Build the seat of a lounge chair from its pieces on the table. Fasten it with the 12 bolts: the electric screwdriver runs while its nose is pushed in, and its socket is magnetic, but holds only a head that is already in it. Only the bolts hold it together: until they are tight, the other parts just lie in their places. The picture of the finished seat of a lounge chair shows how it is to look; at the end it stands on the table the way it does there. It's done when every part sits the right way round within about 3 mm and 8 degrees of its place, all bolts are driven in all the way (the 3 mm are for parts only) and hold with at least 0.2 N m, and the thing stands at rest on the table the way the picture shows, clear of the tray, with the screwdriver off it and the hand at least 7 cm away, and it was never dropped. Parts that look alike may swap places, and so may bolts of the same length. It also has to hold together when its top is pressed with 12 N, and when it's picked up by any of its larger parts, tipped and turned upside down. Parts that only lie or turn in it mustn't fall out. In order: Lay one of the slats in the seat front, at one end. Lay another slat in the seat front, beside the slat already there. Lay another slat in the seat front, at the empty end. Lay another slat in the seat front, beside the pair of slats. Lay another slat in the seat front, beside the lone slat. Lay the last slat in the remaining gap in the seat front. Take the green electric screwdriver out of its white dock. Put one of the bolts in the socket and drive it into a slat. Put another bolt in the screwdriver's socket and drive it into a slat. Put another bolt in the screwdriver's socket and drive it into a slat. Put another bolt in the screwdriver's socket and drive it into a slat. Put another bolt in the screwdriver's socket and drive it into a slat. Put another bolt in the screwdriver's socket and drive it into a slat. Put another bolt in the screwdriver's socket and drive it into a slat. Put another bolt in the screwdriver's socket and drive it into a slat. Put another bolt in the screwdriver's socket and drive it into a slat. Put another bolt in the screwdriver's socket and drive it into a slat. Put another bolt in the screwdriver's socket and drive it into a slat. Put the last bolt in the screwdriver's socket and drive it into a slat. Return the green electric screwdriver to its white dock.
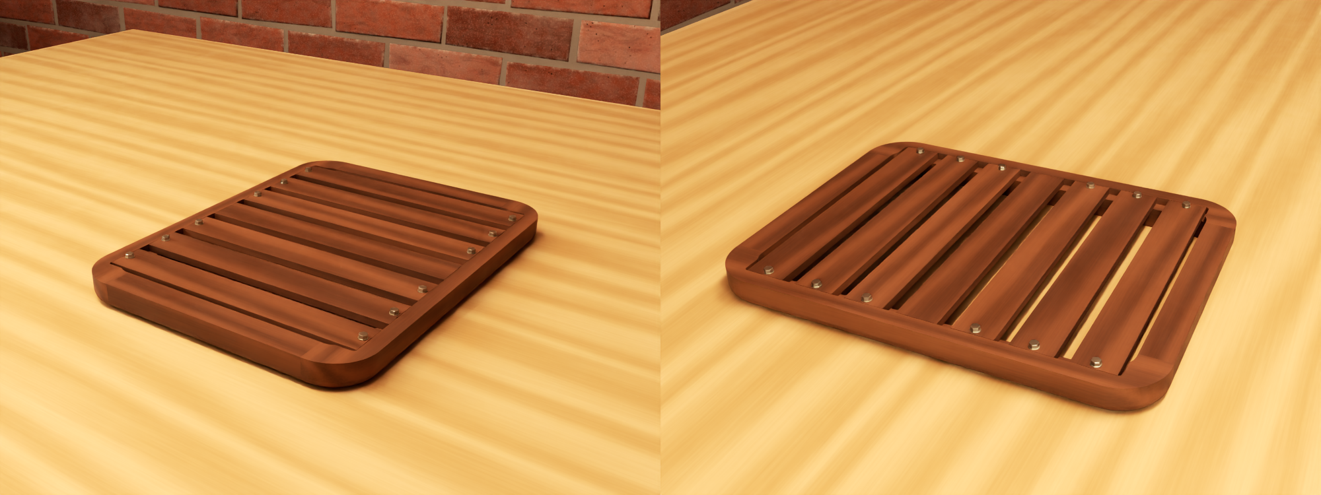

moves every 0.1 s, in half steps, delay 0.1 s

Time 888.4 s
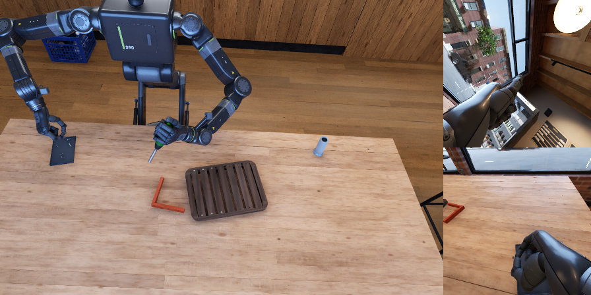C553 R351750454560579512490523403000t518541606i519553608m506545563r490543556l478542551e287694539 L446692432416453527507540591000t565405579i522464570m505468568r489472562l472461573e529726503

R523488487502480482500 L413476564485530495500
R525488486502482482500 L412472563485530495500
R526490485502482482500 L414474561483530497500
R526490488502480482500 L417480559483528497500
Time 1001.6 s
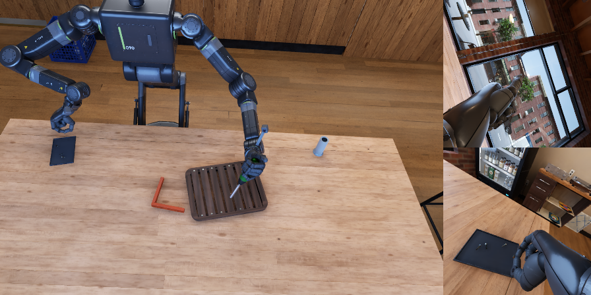C553 R344763465505598478400503492000t518541606i519554607m507545563r490543556l478542551e297706514 L525705393427450453441511580000t565405579i522466568m505469565r489473559l472461573e534724508

R509466492495476484500 L414474551486534493500
R512476490495476484500 L412474553486534493500
R514482488495476484500t500504499 L411474551484534494500
R514482488495476484500 L409474550484534494500
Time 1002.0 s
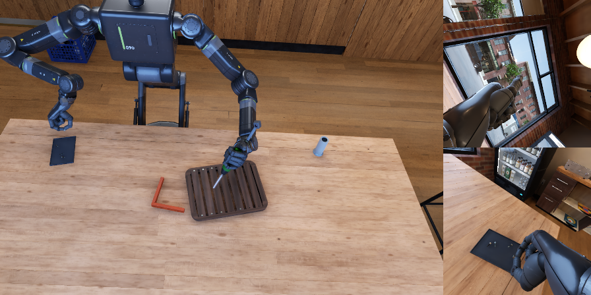C553 R347757463519596477404513476000t518541606i519554607m507545563r490543556l478542551e293700519 L508700404417449476461521589000t565405579i522466568m505469565r489473559l472461573e537723511

R514484488495476484500 L407476551486534493500
R512486490495476484500 L406476554486534493500
R513486491495476484500 L407478556486534493500
R513486491495476484500 L407478556486534493500
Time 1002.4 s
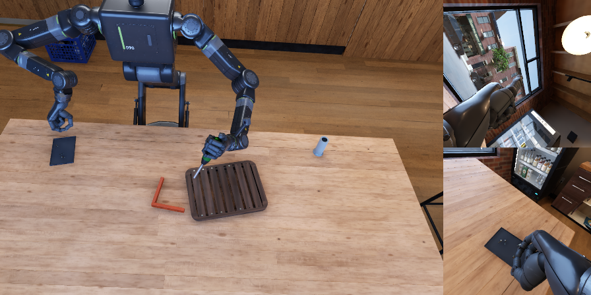C553 R350753461533592478412522458000t518541606i519554607m507545563r490543556l478542551e289695525 L487696417412452503486532594000t565405579i522466568m505469565r489473559l472461573e537722511

R513488491495476484500 L408476553486534493500
R512488490495478484500 L407476551484534494500
R513488491495478484500 L408476549484532494500
R515488490495478484500 L406478550486532493500
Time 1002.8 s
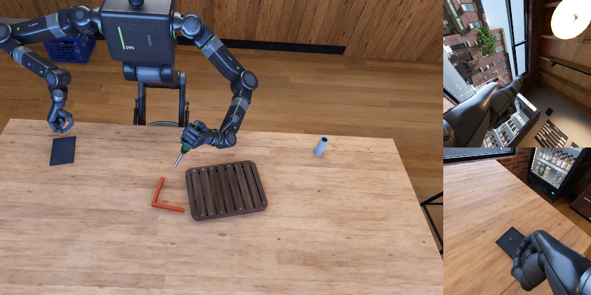C553 R353751459546587481422529444000t518541606i519554607m507545563r490543556l478542551e288691530 L469693429414456528508542591000t565405579i522466567m505469565r489473559l472461573e535722507

R513490491495476484500 L406478550485534491500
R513490491495478484500 L407476551483534492500
R513490491495478484500 L410474549484534494500
R513488491495478484500 L414474547486532493500
